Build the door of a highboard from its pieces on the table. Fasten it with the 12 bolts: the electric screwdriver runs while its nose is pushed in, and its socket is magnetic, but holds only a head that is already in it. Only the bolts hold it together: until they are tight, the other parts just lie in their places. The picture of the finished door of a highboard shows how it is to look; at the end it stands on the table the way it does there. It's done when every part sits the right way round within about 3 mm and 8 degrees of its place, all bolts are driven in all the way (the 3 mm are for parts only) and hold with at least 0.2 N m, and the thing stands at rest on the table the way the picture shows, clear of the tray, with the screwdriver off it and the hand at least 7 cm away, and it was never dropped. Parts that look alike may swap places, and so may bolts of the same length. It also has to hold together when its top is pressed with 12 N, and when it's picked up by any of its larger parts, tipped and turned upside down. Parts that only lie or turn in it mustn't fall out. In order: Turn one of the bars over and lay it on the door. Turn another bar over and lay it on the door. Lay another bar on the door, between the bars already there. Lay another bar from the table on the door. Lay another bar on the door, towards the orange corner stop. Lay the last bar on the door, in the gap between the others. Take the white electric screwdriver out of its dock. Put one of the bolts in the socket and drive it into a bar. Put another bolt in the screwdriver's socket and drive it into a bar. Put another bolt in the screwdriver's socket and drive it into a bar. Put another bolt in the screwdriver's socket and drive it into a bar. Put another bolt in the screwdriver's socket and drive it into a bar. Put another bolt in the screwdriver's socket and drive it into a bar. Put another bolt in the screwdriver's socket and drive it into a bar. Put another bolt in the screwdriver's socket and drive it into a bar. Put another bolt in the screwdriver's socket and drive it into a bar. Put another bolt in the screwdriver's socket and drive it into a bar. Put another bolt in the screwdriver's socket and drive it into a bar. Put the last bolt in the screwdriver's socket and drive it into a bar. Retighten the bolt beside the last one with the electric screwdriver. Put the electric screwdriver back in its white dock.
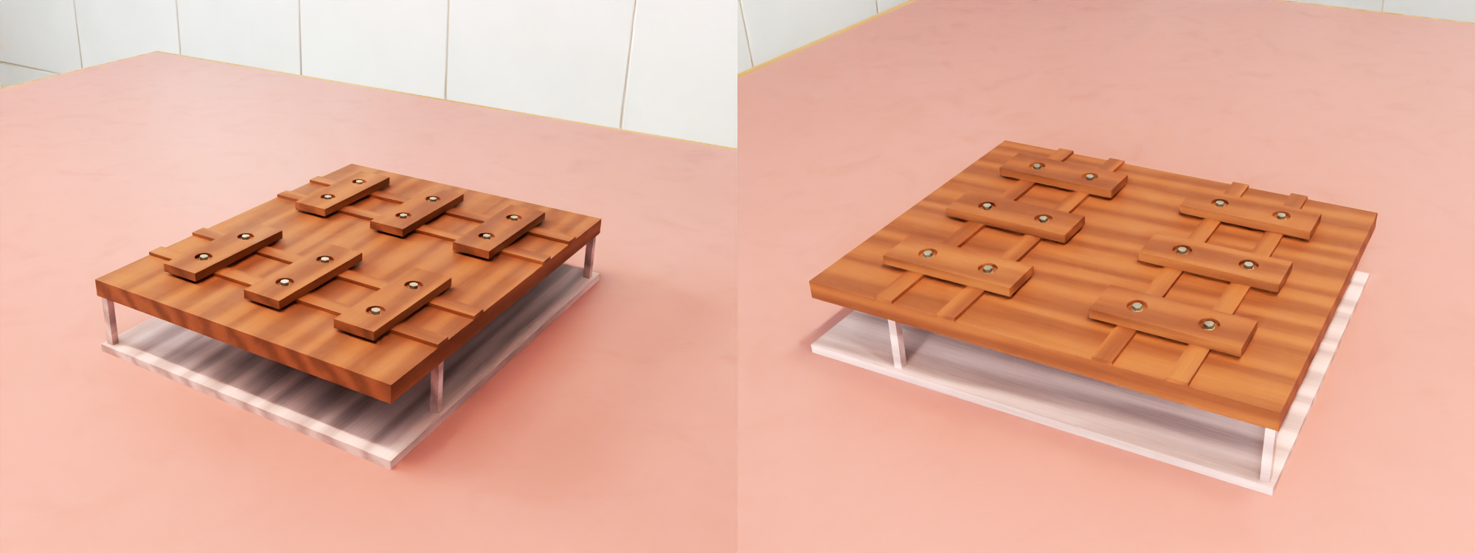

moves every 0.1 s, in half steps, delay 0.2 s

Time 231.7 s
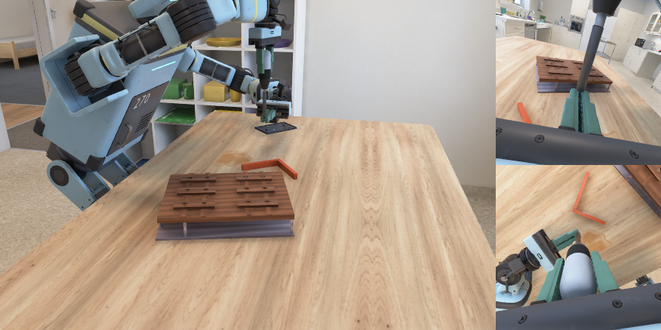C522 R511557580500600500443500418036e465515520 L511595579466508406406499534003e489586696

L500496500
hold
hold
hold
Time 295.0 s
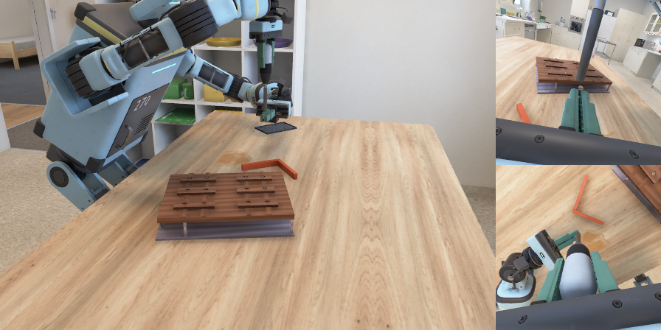C522 R511553579500600500443500418036e466517520 L511594579466508406406500534003e486595695

R500512500
R500512500
R500514500 L500498500498500500500
R500512500 L500496500498500500509
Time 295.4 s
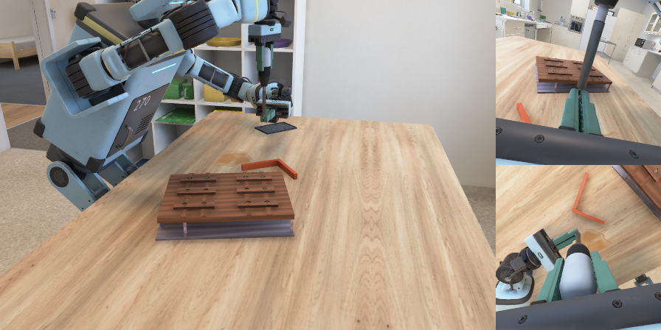C522 R511555579500600500443500418036e466518520 L511595579466508406406499534003e487595695

R500508500
hold
R500506500
hold
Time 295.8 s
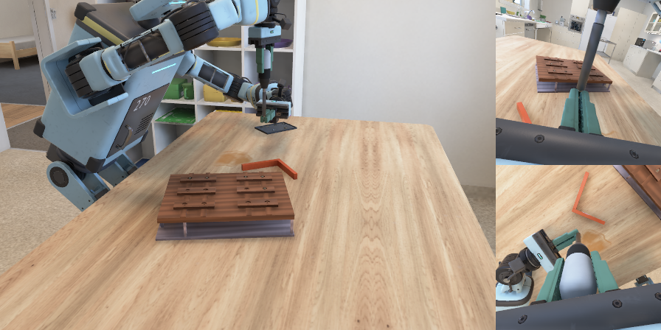C522 R511557579500600500443500418035e466519519 L511595579466508406406500534003e487595695

R500504500
hold
hold
hold
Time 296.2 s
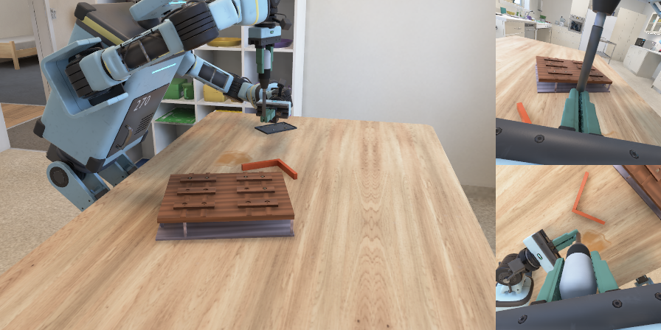C522 R511557579500600500443500418036e466519519 L511595579466508406406500534003e486595695

R500504500
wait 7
R500502500
R500498500
R500498500 L500498500498500500515
R500500500
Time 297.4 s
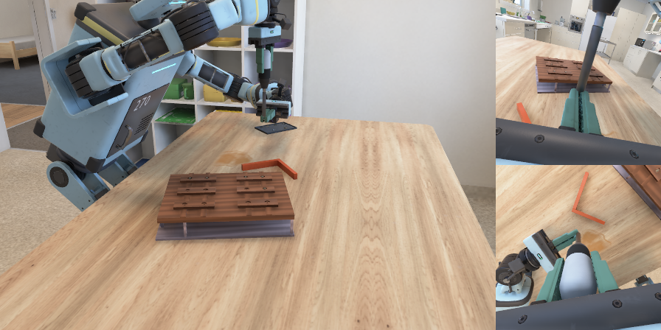C522 R511556579500600500443500418036e466519519 L511594579466508406406500534003e486595695

hold
hold
R500492500 L501502506
R498482498 L506500518
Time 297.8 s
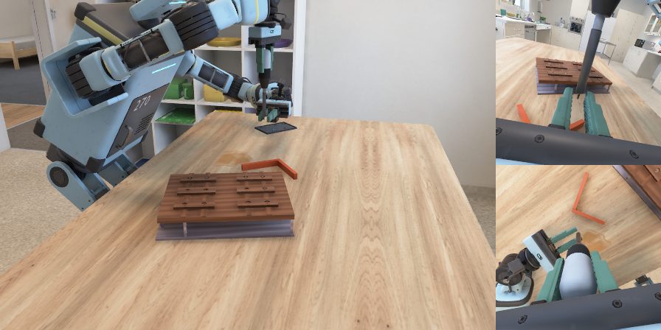C522 R511557579500600500443499418036e466519519 L511594579466507406406500534018e486595694

R497478490 L509500531502500498500
R495488470 L512502541506500495500e497480530
R491502447e485498449 L518508554513500489497
R488512421 L523518572524502477496
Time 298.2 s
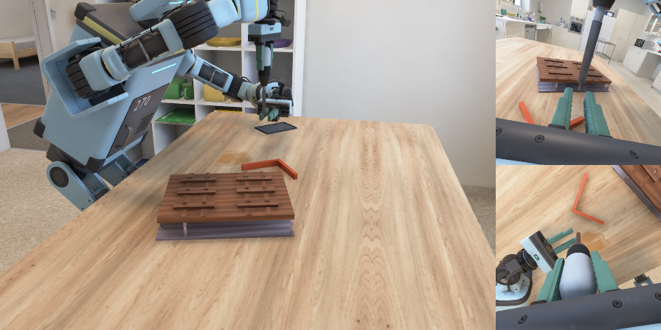C522 R511554578500600500443500418036e465518517 L512594584466508406406501534018e485593699

R484516405 L527524590535506466500
R483522397 L528530600540508462497
R483520397 L531528605542510462500
R483520395e454518422 L533530609543512463497
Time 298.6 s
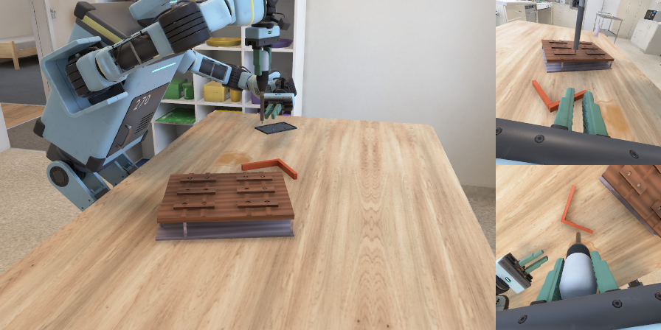C522 R508557560500600500443500418036e459521499 L518598601468534411408512537011e484581709

R483522395 L533530611545514463500
R481520397 L533526611545516465500
R481516397 L536524613545518465500e492458521
R483518395 L536526613545520467500
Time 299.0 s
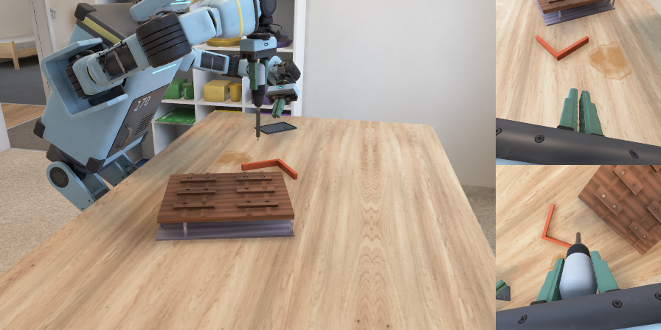C522 R505562536500600500443500418036e449526483 L525605625475568431417522551005e482572717

R483518395 L538526613547522469500
R483522397e445520451 L535534611549524471500
R484526401 L533542605549524473500
R483528409 L529550591548522477500
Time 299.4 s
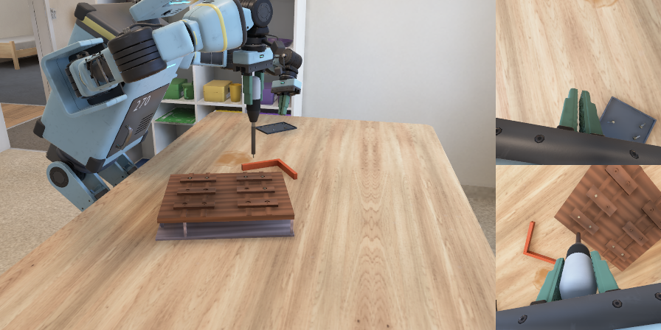C522 R501567513500600500443500418036e437531470 L533611650486591462432519571005e480565720

R484530425 L521554572542520482500
R491520451 L514542543529516487500
R495512474 L506528521518508494500
R499504490 L503512508508504497500
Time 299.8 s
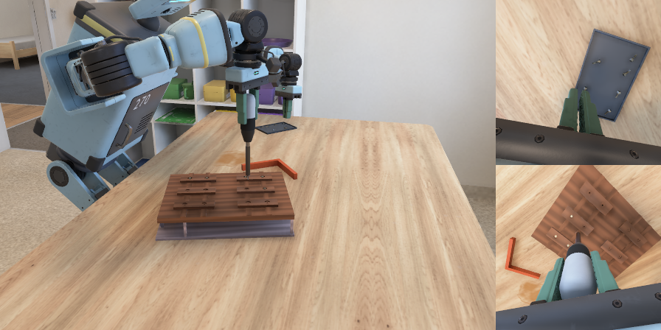C522 R498574495500600500443500418036e429536464 L538621669498600495446503584005e479565720

hold
L500500500500500500500
hold
hold
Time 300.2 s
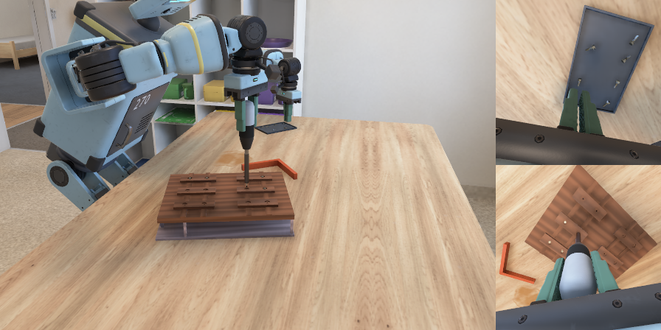C522 R497575493499600500443500418036e428537464 L539623671500600500449500586005e479565720

hold
hold
hold
hold
hold
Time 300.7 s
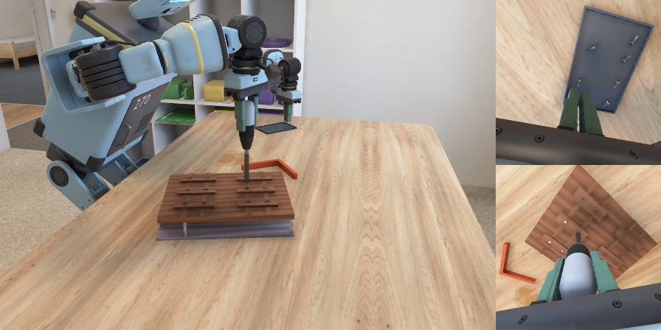C522 R497575493500600500443500418036e428537464 L539623671500600500448500586005e479566720

hold
hold
hold
hold
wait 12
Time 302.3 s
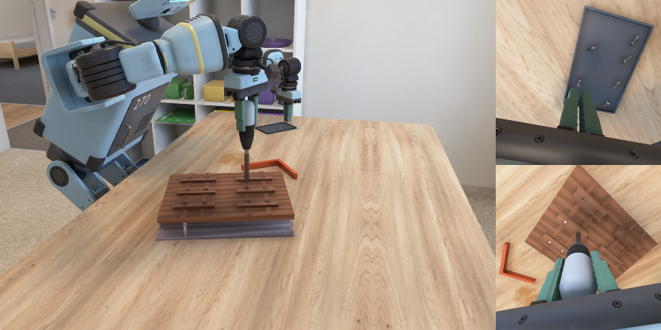C522 R497575493500600500443500418036e428537464 L539623671500600500448500586005e480566720

hold
hold
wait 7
R500500500
R498506502
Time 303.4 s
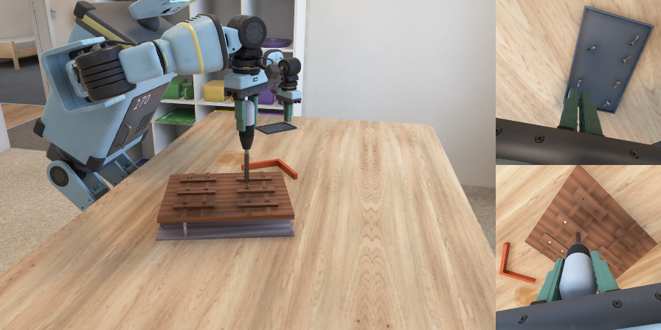C522 R497575493500600500443500418036e428537464 L539623671500600500448500586005e480566720

R498510502
R500512500
R500512500
R500512500
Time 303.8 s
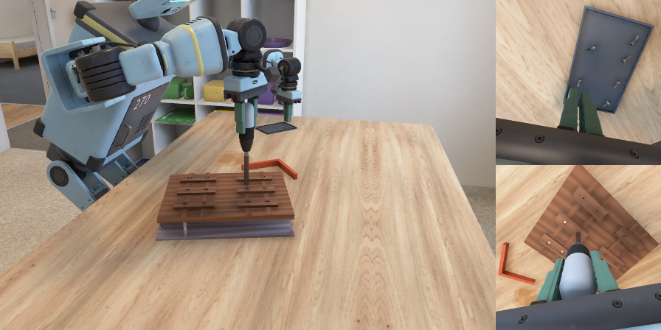C522 R497577493500600500443500418036e428538463 L539623671500600500448500586005e480566720

R500510500
R500510500
R500514500
hold
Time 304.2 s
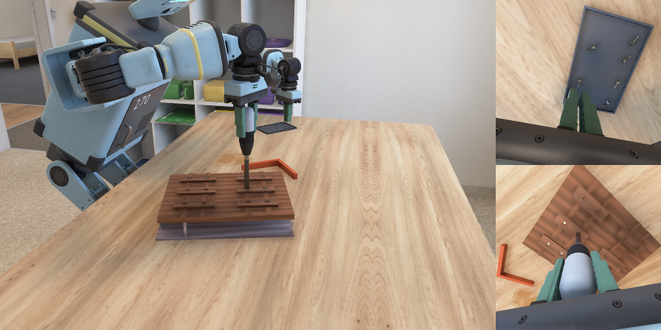C522 R497579493500600500443500418036e428539463 L539623671500600500448500586005e480565720

R500508500
hold
hold
R500510500
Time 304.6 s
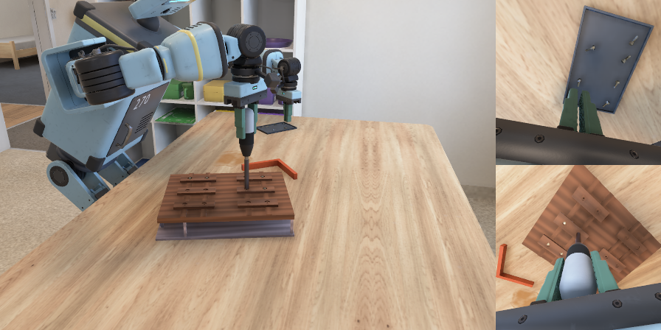C522 R497579493500600500443500418036e428539463 L539623671500600500448500586005e480566720

R500512500 L500506498
R500512500 L500518498500504500500
L500526498500506500500
R500512500 L500528498
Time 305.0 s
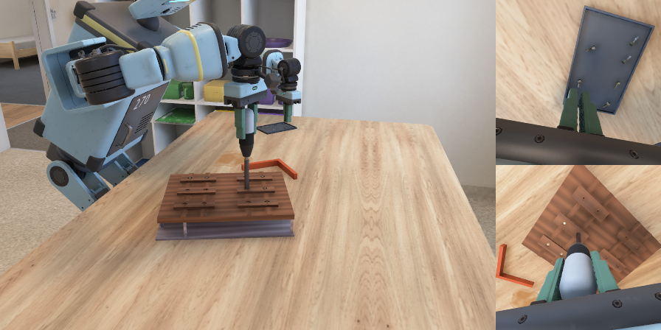C522 R497580493500600500443500418036e428539463 L538625670500600500449500586005e480566720

L500522498500502500500
R500512500 L502514500
L502508500
R500514500 L502504500
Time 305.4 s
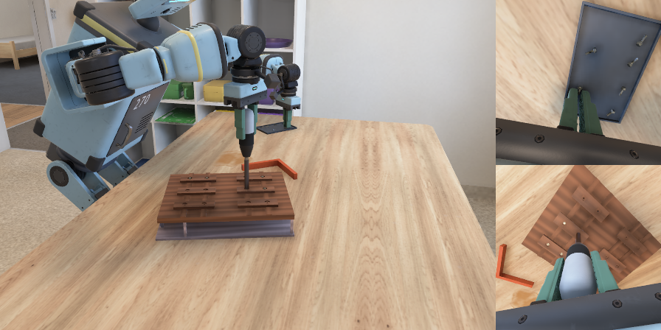C522 R497580493500600499443500418036e428539463 L538630670500600500451500587005e480568719

hold
hold
hold
hold
